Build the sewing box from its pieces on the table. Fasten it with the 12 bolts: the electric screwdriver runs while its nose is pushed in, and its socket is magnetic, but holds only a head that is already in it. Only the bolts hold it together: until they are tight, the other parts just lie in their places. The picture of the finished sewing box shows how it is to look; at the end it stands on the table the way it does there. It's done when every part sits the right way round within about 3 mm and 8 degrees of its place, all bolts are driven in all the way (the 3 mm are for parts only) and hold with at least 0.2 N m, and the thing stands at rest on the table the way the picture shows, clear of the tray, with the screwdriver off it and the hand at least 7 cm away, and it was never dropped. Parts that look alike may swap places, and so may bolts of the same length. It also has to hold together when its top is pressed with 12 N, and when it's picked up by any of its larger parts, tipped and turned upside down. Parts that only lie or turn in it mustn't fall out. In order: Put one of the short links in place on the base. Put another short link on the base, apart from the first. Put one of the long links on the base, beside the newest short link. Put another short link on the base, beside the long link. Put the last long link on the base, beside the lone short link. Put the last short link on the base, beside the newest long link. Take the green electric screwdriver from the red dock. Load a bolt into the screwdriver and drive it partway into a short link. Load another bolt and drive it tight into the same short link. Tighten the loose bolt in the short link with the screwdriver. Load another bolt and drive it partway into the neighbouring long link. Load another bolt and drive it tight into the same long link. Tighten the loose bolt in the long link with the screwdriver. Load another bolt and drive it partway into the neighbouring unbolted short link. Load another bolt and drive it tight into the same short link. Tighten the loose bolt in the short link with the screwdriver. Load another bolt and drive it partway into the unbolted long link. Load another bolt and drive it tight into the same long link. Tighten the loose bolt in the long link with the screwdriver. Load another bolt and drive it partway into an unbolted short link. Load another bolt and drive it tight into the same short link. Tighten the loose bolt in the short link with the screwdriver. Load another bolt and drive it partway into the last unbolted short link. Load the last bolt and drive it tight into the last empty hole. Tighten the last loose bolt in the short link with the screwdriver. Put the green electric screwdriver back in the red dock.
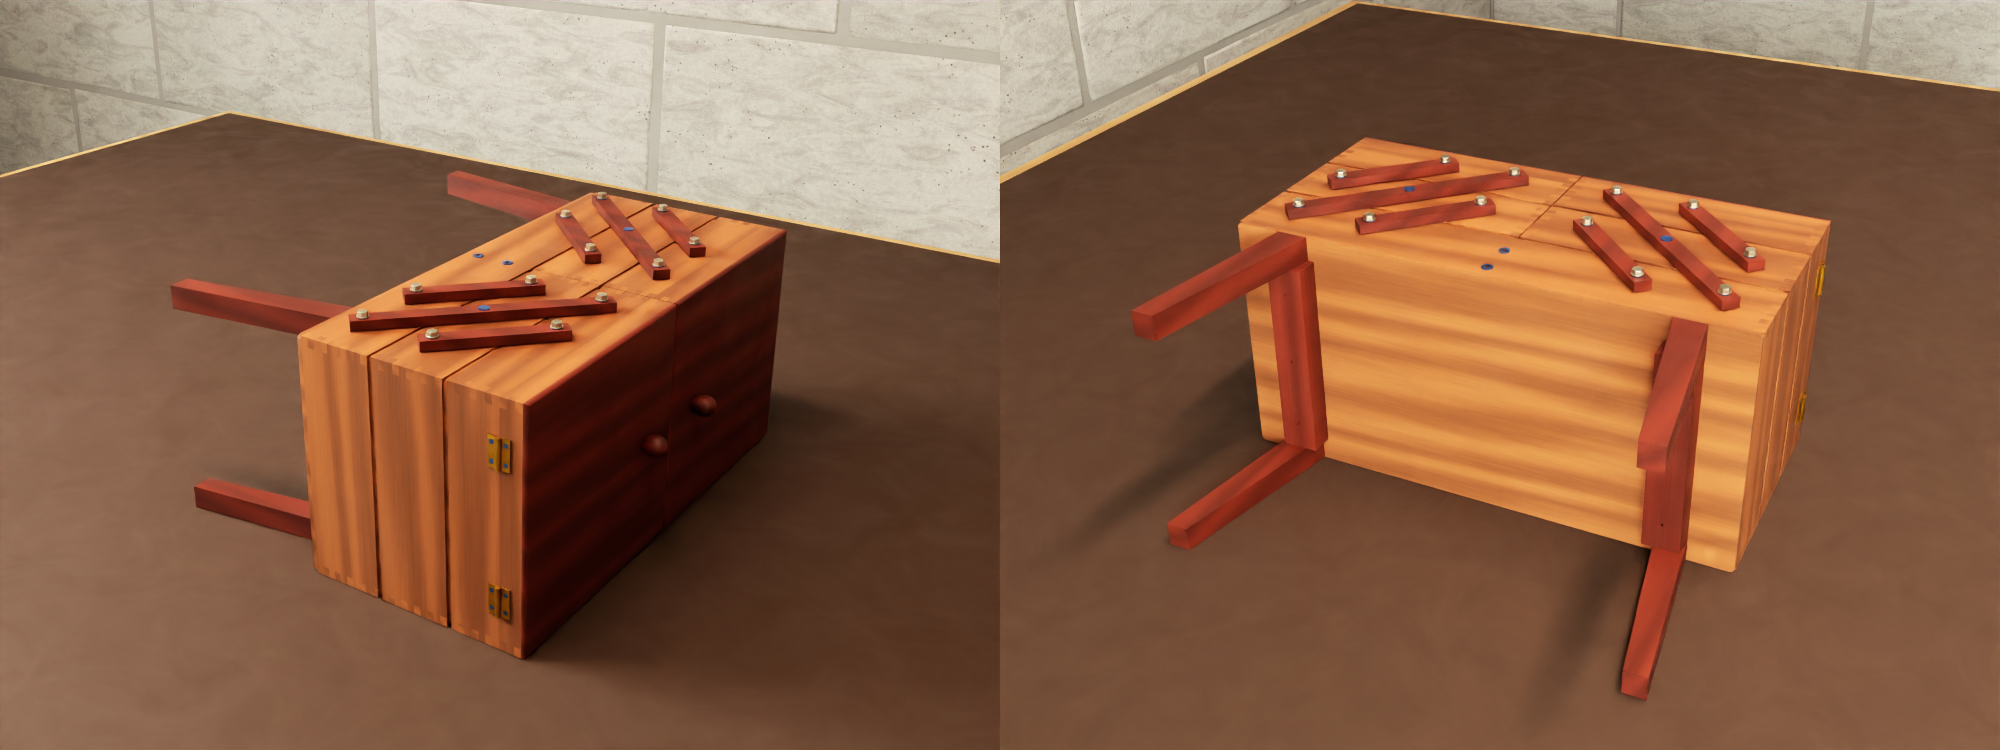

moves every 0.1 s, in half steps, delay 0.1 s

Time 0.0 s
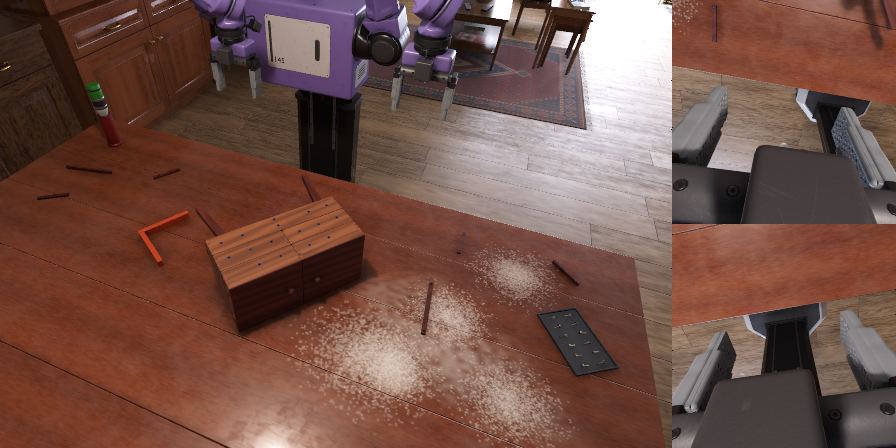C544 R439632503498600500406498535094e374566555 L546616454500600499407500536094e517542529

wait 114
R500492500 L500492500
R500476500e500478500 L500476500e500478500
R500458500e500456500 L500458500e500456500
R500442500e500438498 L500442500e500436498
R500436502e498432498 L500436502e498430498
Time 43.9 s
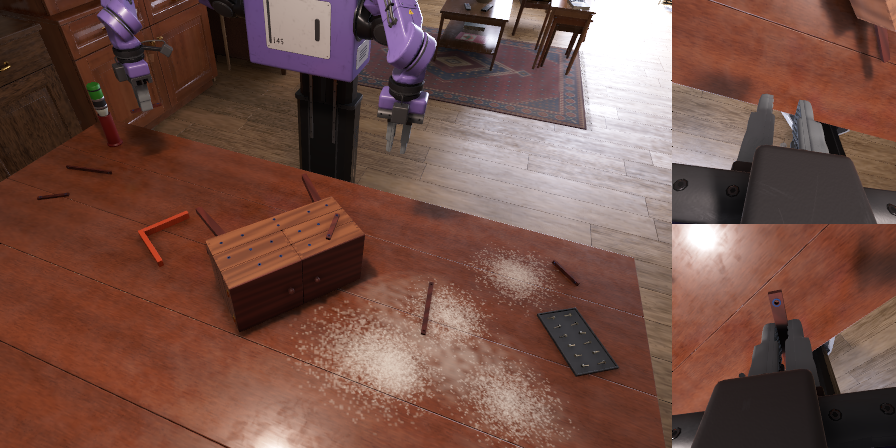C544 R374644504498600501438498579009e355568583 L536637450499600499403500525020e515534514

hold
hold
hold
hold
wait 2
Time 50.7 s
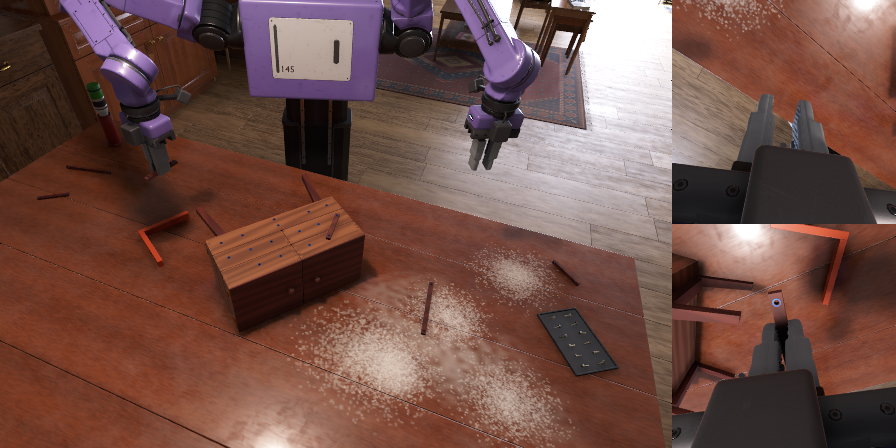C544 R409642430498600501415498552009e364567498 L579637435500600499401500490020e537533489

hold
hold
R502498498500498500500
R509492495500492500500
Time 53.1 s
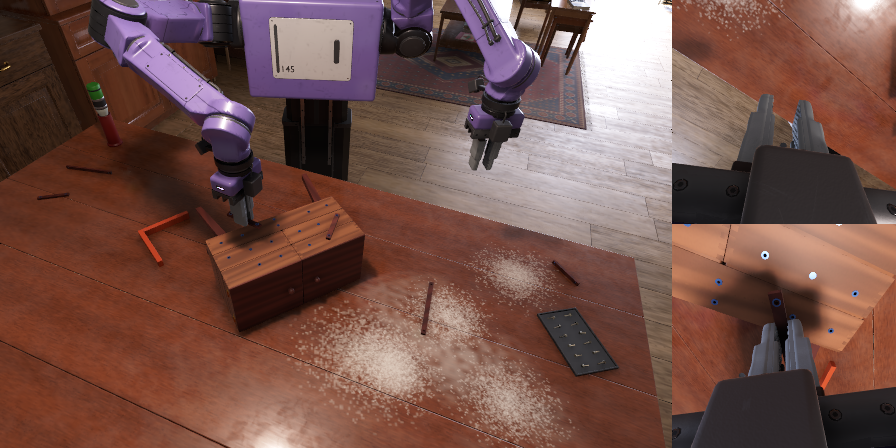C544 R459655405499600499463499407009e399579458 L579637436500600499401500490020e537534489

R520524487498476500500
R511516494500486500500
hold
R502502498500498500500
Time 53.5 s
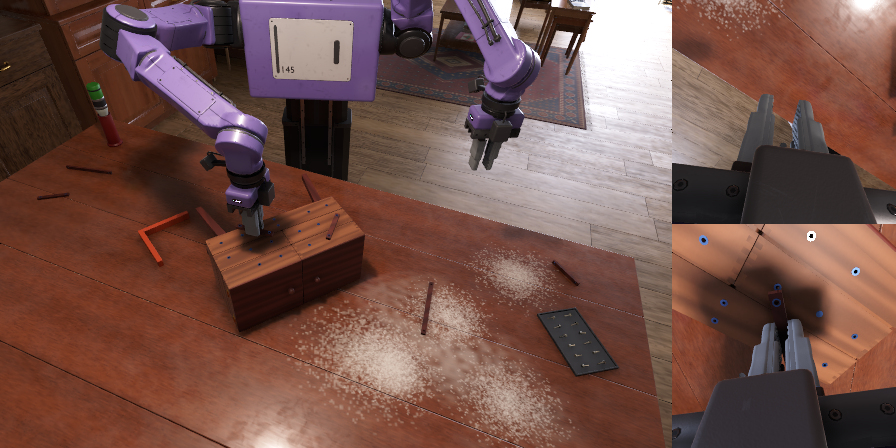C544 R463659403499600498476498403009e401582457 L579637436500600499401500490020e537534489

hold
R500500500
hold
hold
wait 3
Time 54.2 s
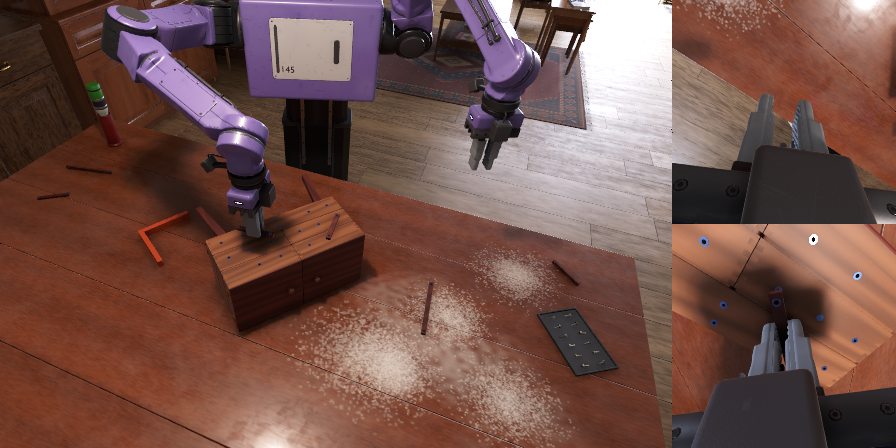C544 R463659403499600498477498403009e401582456 L579637436500600499401500490020e537534489

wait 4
R500502500
R500504498
R500510498
R502514498
R502518498
R502516500
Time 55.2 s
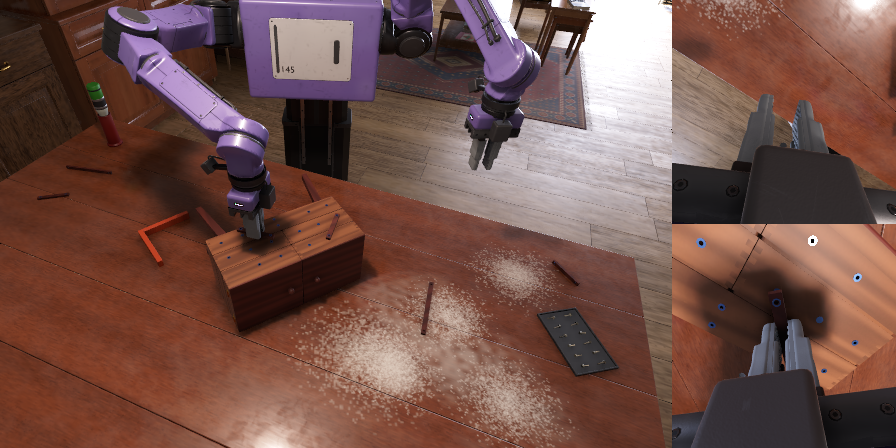C544 R463660403499600498477498403009e402583456 L579637436500600499401500490020e537534489

R500514500
R500510500
hold
R500504500
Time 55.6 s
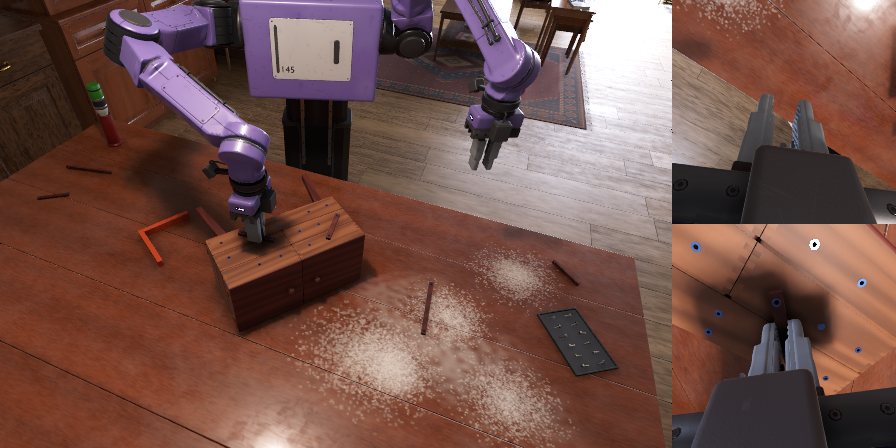C544 R463663403499600498477498403009e402584456 L579637436500600499401500490020e537534489

hold
hold
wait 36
R500502500500500500514
R500502500500500500511
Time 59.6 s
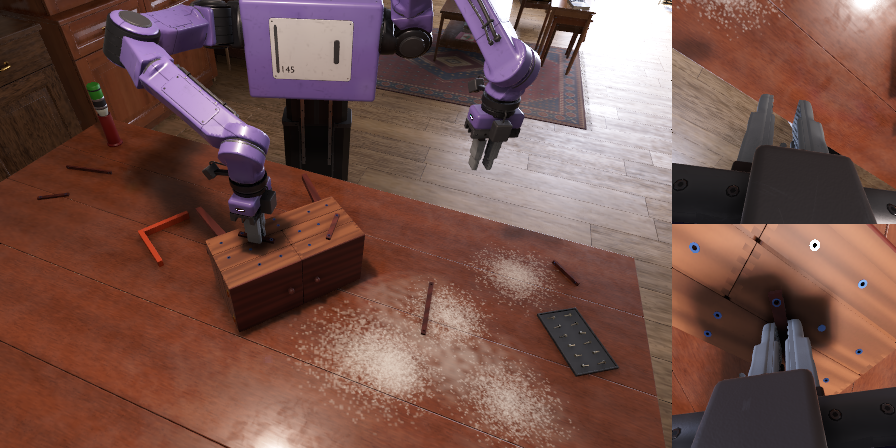C544 R463663403499600498477498403016e402584456 L579637436500600499401500490020e537534489

hold
R500498500
hold
hold
R500498500
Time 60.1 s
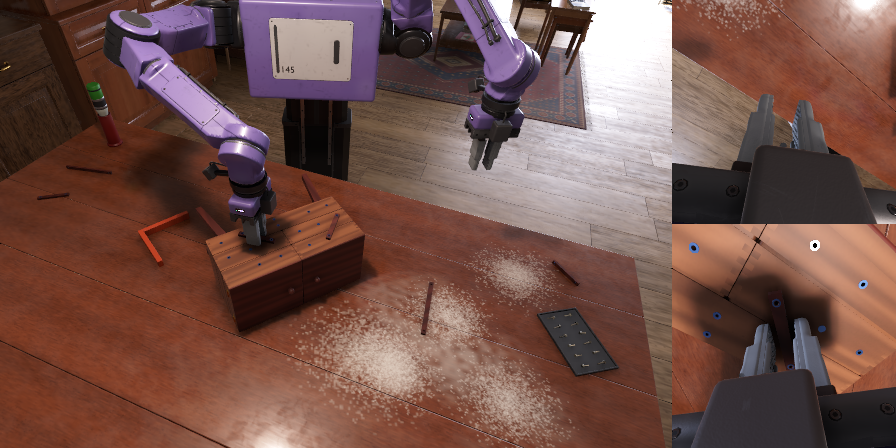C544 R463663403499600498477498403020e402584456 L579637436500600499401500490020e537534489

R498482502
R495464505
R477448518e468474519
R455446537
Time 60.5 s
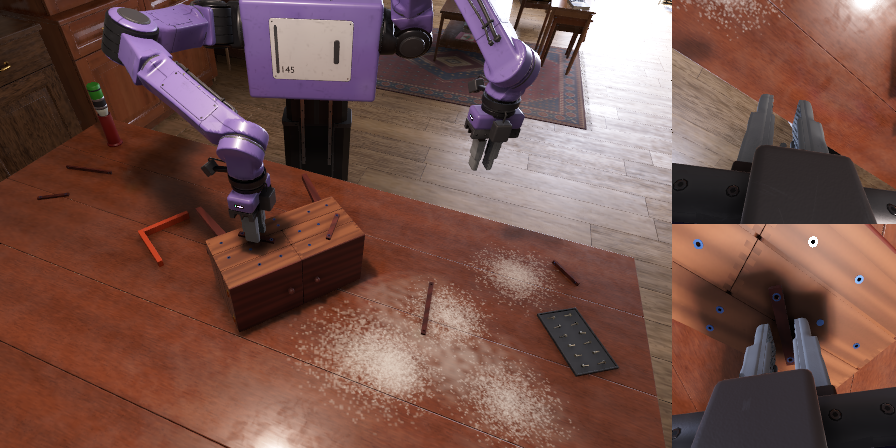C544 R463660403500600498477498403020e402583456 L579637435500600499401500490020e537534489

R425456556500498500500
R406468571e398480561
R392484581
R390494584502498500500
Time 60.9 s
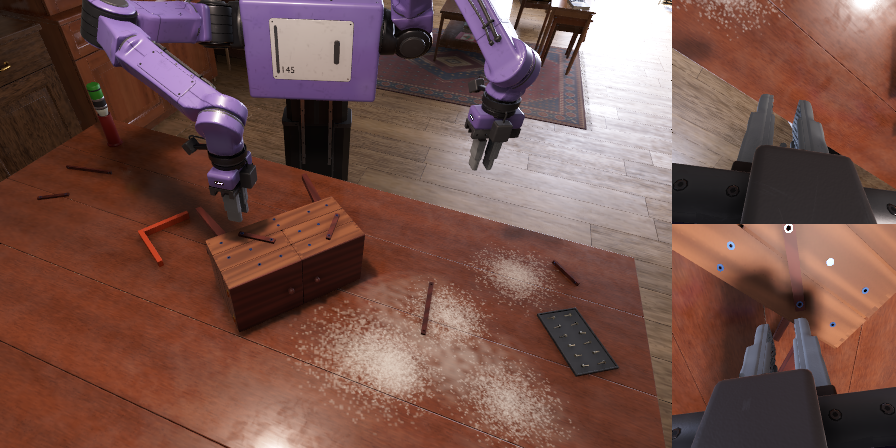C544 R451653411500600497477497403020e390578463 L579637436500600499401500490020e537534489

R387502588
R387506590502498502540e399520600
R387512590502498502540
R386516586502498500529
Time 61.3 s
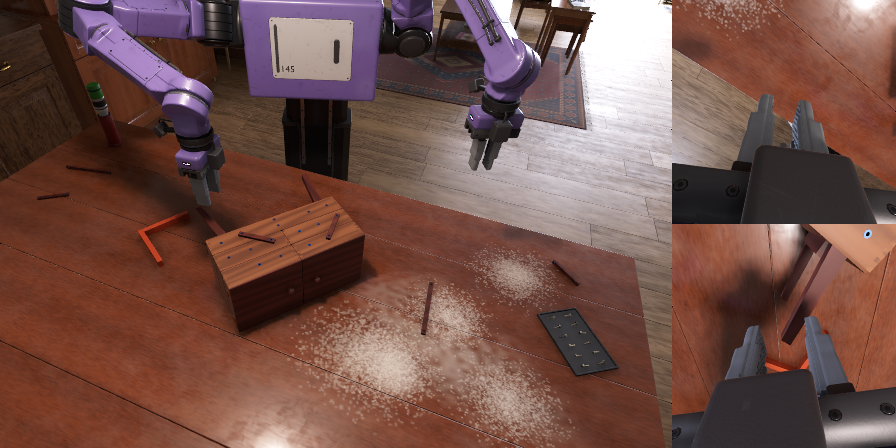C544 R431653426500600497478497402060e369580481 L579637436500600500401500490020e537534489

R378520568502498500500
R369524550502498500500
R365526539
R362528537502498502500
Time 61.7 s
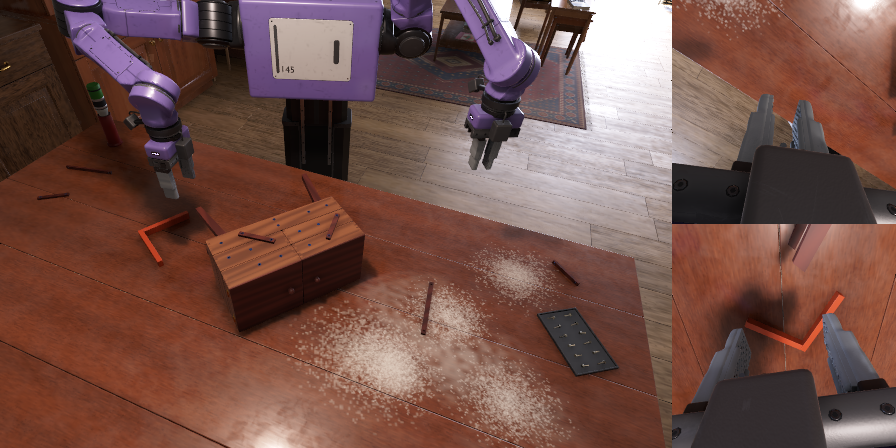C544 R414656434500600497479497402066e359585494 L579637436500600499401500490020e537534489

R361528539
R361526541502498502500
R363528543
R363528543502498502500e496554595
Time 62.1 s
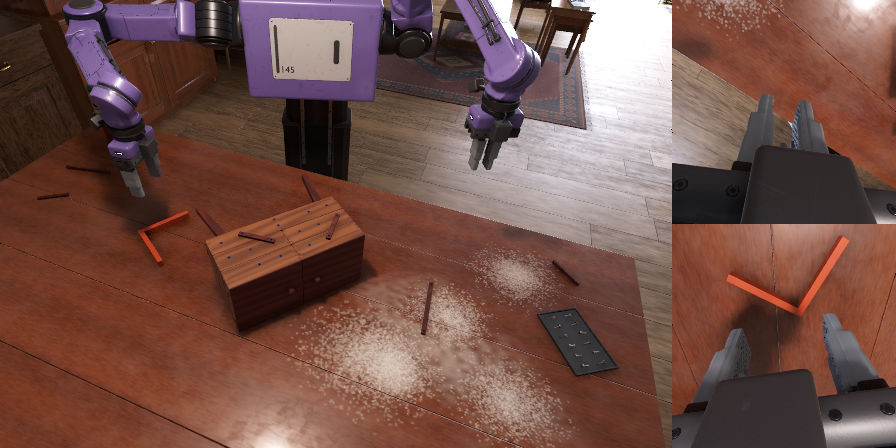C544 R389660441500600498480498402066e352598516 L579637436500600499401500490020e537534489

R366528548
R369528554502498502500
R373528565
R377528574502498500500
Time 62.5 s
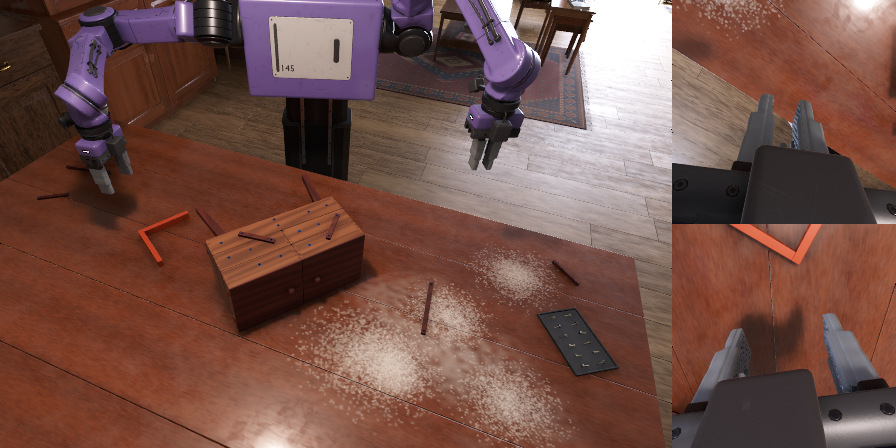C544 R369664448500600498481498402066e353606531 L579637436500600499401500490020e538533489

R386528584
R393528591502498502500
R402530599502498502500
R408530606
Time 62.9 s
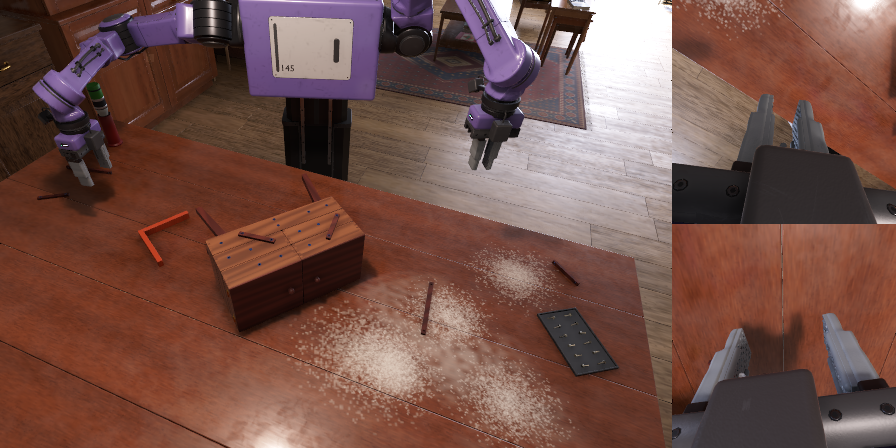C544 R351669461500600498482498402066e357614545 L579637436500600499401500490020e538533489

R421532616
R434534624500498500500
R451538631
R463542632
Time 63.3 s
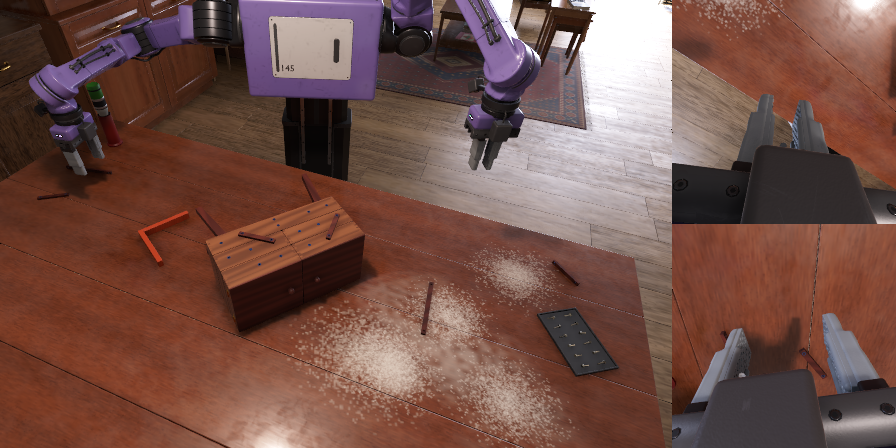C544 R339674480500600498483498401066e366620560 L579637436500600499401500490020e538533489

R460546625502498502500e558498577
R448548613e536470561
R432548598e512452539
R423548582502498500500e497452518
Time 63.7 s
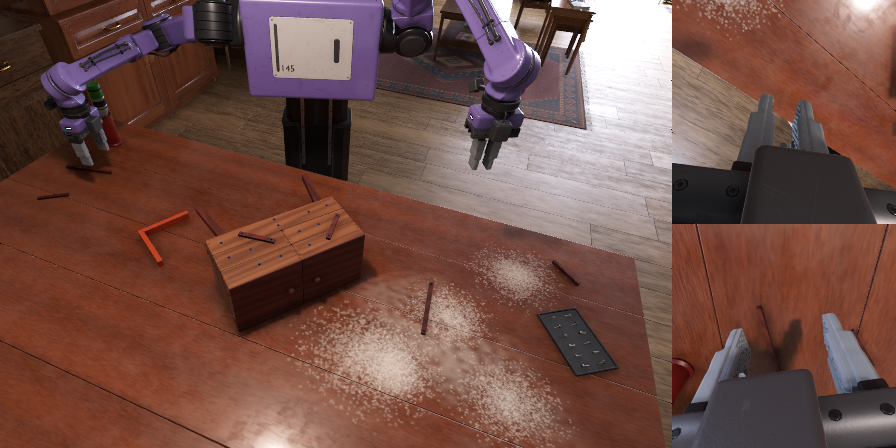C544 R332681498500600498484498401066e373618570 L579637436500600499401500490020e537533489

R426544564
R436540550
R455534535e495498495
R472528521
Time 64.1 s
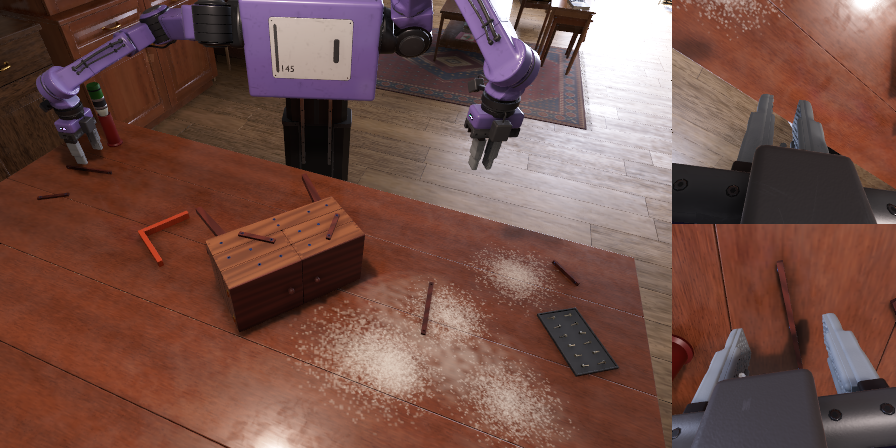C544 R321688507500600499485499401066e372615570 L579637436500600499401500490020e537533489

R484518511e494494497
R493510505
hold
hold
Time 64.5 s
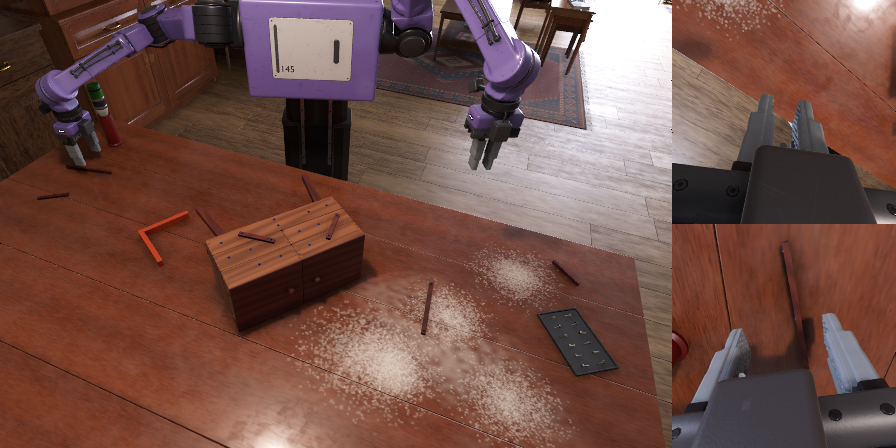C544 R319691509500600499485499401066e371615570 L579637436500600499401500490020e537533489

hold
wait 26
R500500498500498500470
R497502493
R495506485
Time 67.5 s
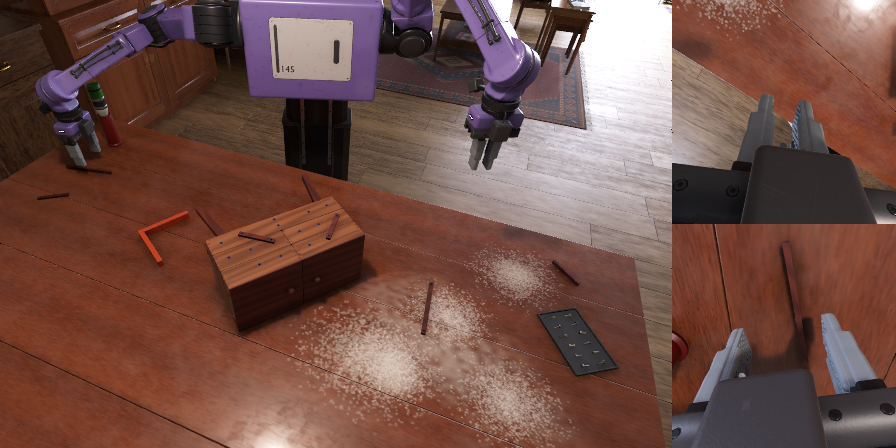C544 R319691509500600499485499401036e371614570 L579637436500600499401500490020e537533489

R492512476
R489518470
R489524470
R490528474
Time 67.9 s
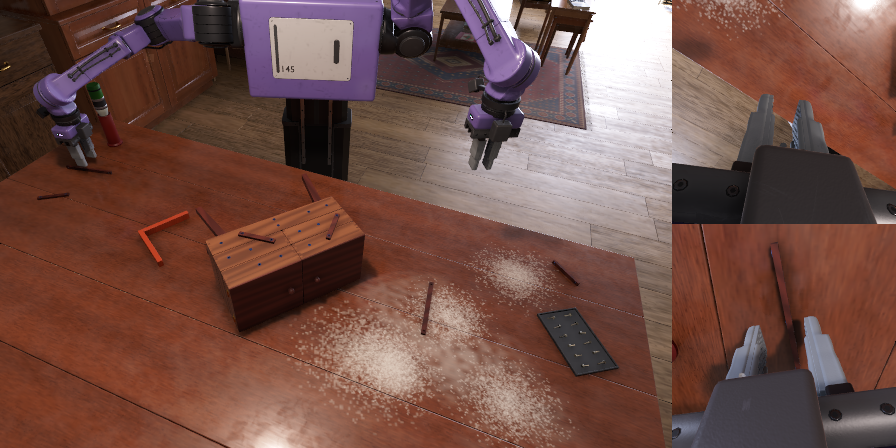C544 R318693505500600499486499401036e368615566 L579637436500600499401500490020e537533489

R495530485
R497530491
R498524498
R498518498
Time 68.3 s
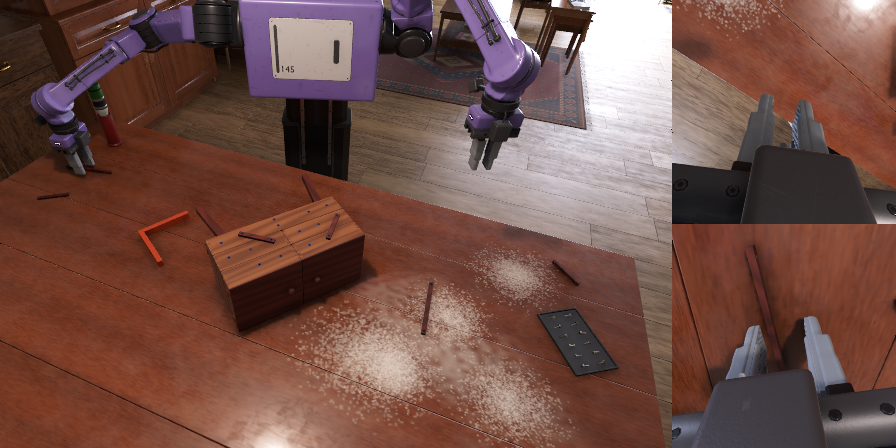C544 R317697502500600499486499401036e367616564 L579637436500600499401500490020e537533489

R499508494
R498502489
R498496487
R498496487e499506494
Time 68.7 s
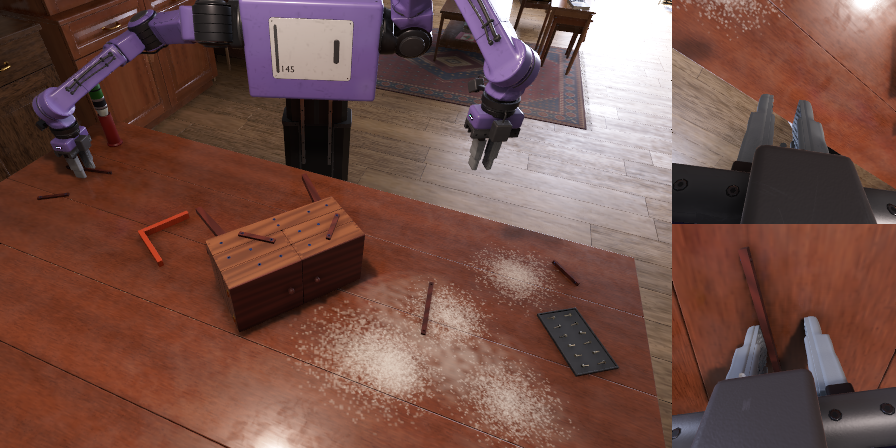C544 R316699501500600499486499401036e366616562 L579637436500600499401500490020e537533489

R498496489
R498496489
R497496491
R499494492
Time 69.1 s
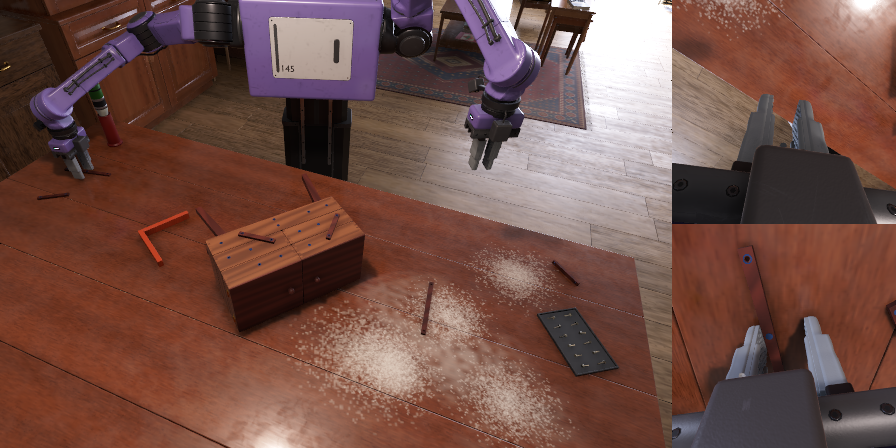C544 R316698500500600499486499401036e366617561 L579637436500600499401500490020e537533489

R501492496
R508492503
R526492513
R544494518
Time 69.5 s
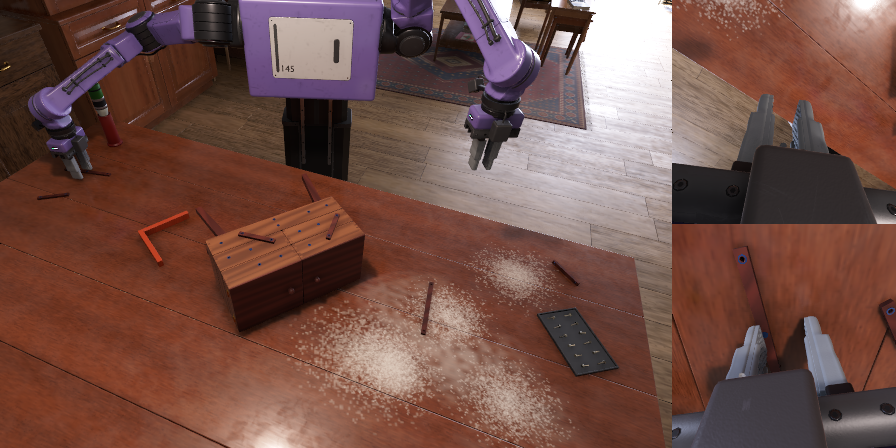C544 R316697499500600499486499401036e366616562 L579637436500600499401500490020e537533489

R540496517
R527498511
R511500506
hold
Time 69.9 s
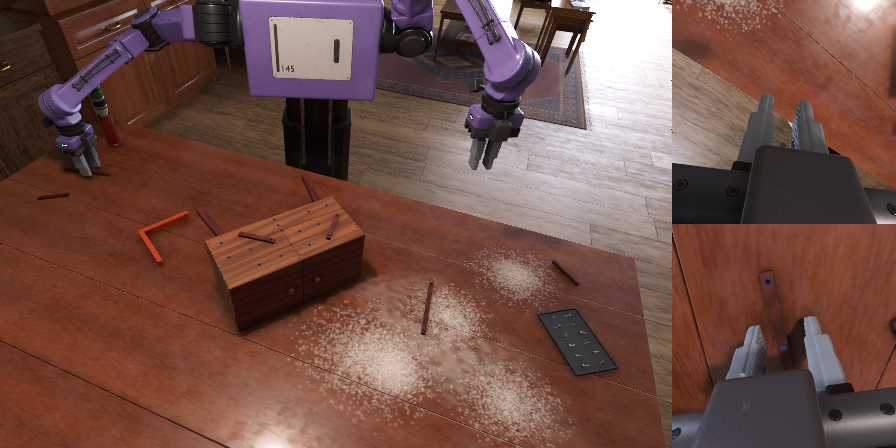C544 R322697502500600499486499401036e368615566 L579637436500600499401500490020e537533489

hold
hold
hold
hold
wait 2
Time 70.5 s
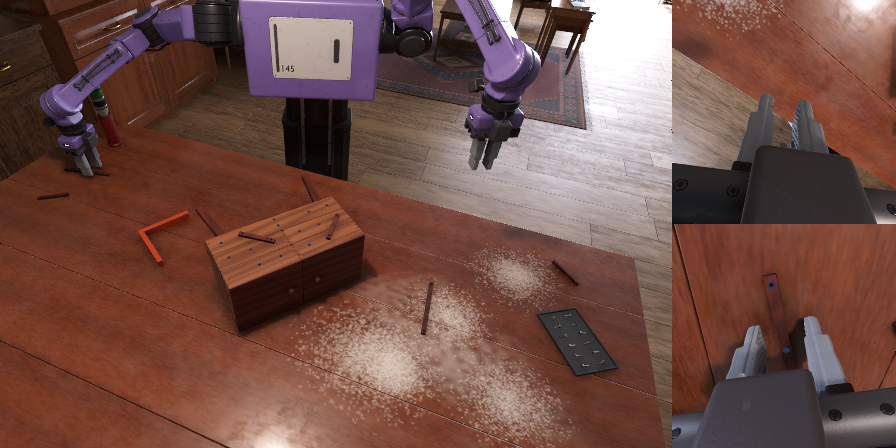C544 R322697502500600499486499401036e368615566 L579637436500600499401500490020e537533489

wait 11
R500502502500500500490
R499510504
R499516506500498500500
R497518506
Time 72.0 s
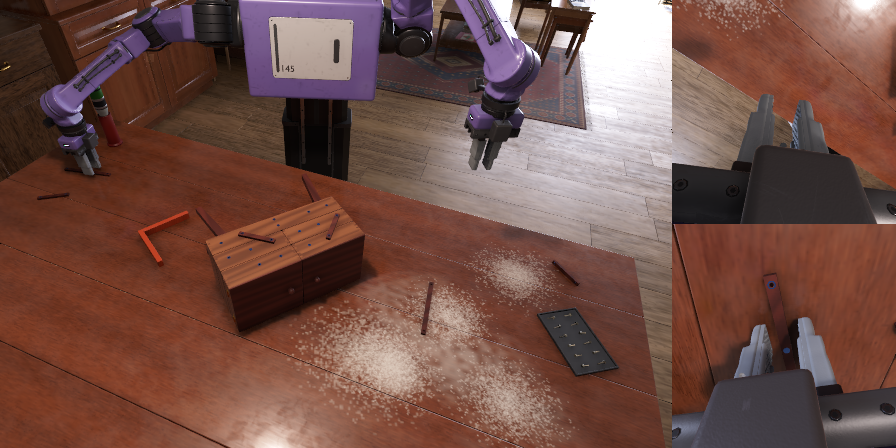C544 R322698502500600499486499401026e368616566 L579637436500600499401500490020e537533489

R497516504e504512499
hold
hold
hold
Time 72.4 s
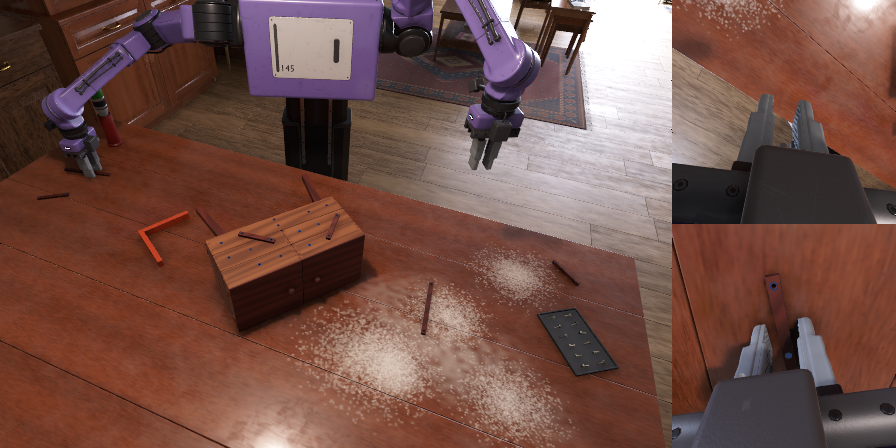C544 R322700503500600499487499401026e369617566 L579637436500600499401500490020e537533489

R502500500
R502500500500500500474
hold
hold
R500500500
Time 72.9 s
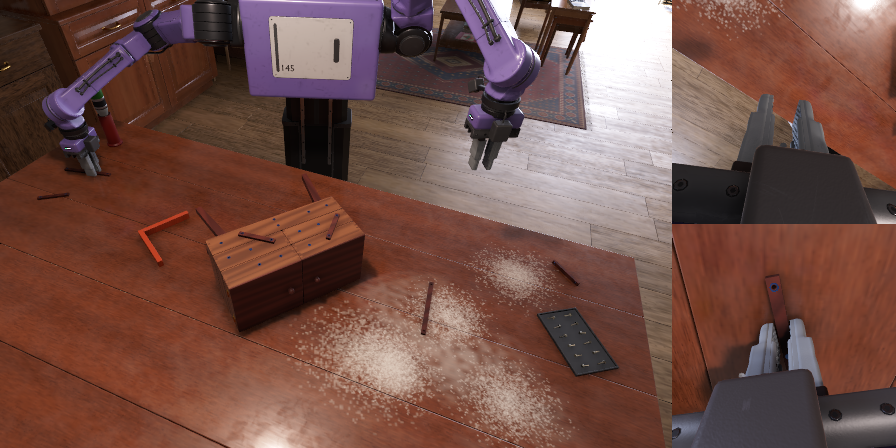C544 R322700503500600499487499401009e369617566 L579637436500600499401500490020e538533489

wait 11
R504494499
R512482492
R526466480500502500500
R547454464
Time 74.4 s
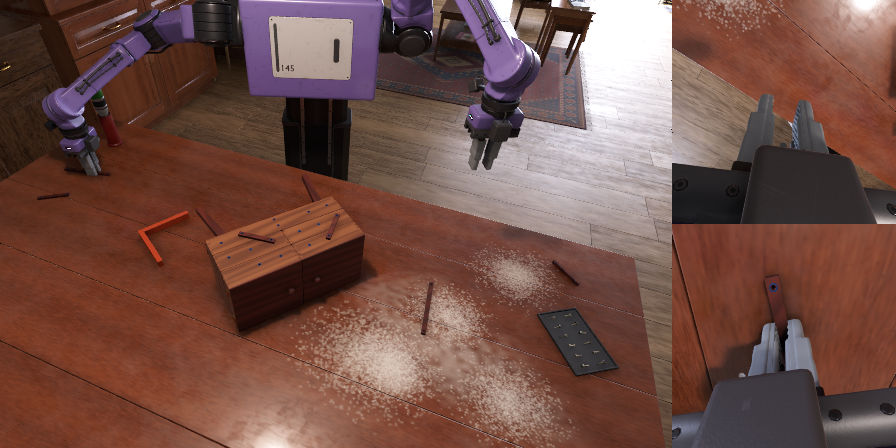C544 R323699502500600499487499401009e369616566 L579637436500600499401500490020e538533489

R566446449e495478505
R585442434
R593440423500502500500
R590438414
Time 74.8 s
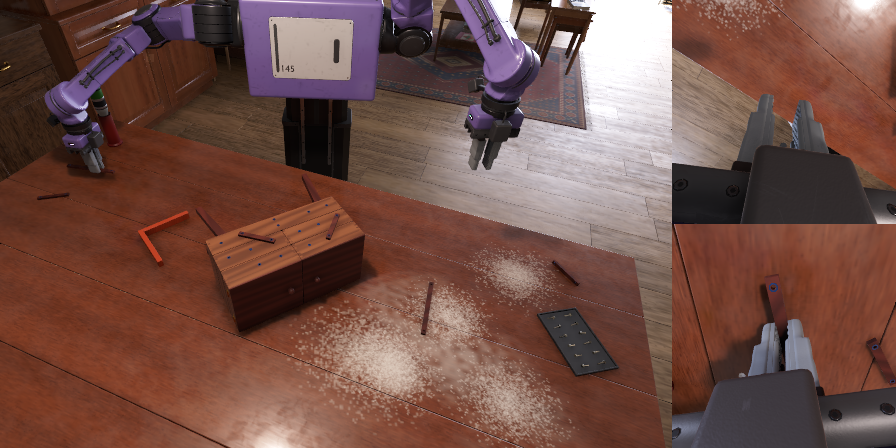C544 R333690494499600499486499401009e368612566 L579637436500600499401500490020e537534489

R578440402500502498500e464478453
R564442391500502498500
R553444381
R556448378
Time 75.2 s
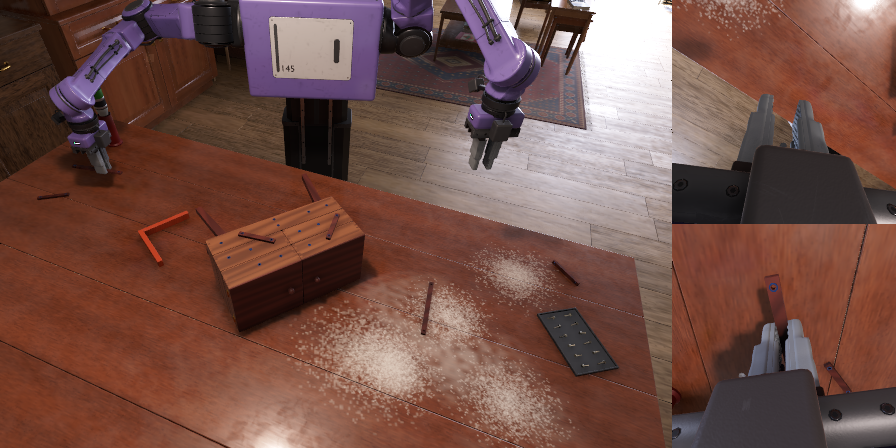C544 R345681479499600499484499401009e361608557 L579636436500600499401500490020e538533488

R565450382500502500500
R578452390
R589452398498502500500
R600452406
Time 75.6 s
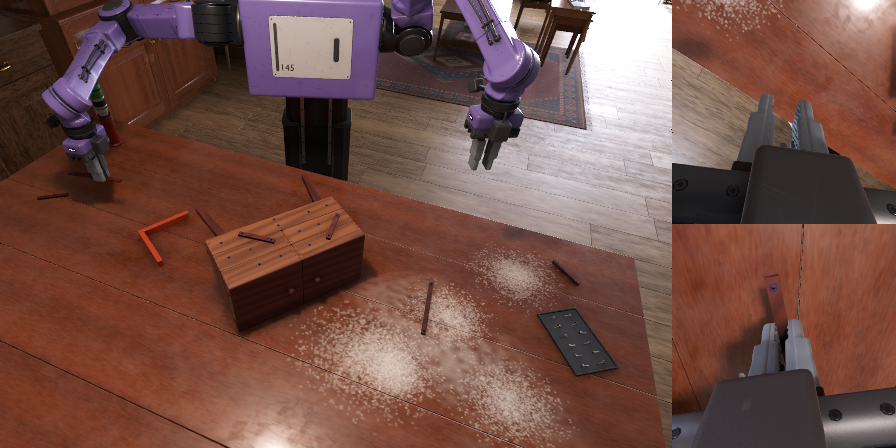C544 R356673460499600499484499401009e354604541 L579637436500600499401500490020e538533488

R609454413498502498500
R615456425
R621456434
R627456447500502500500
